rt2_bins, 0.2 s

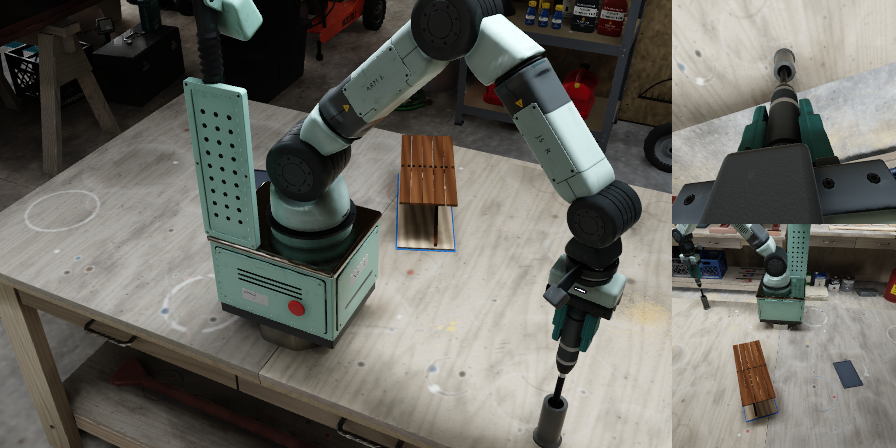R -79 -517 239, 1 0 -100, -15 -99 0, 31. Camera -927 -554 1003, 72 37 -58, 45 -89 -1

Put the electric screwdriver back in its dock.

0 128 128 113 128 128 128 198
